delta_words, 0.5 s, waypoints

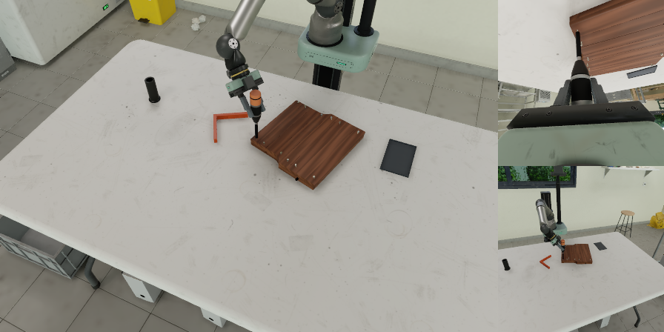R -3 922 991, 38 74 -55, 82 0 57, 36. Base. Camera 1849, -2 77 63, 100 3 0

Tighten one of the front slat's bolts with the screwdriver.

R down 6 tipaway 0 close 10 B500500500
